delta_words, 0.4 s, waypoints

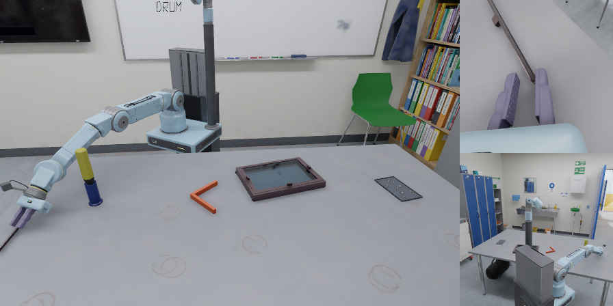R -695 625 678, -27 49 -83, -95 1 32, 22. Base. Camera 1414, 0 48 88, 100 0 0

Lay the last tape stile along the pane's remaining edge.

R left 1 down 8 near 8 tipaway 0 open 1 B500500500
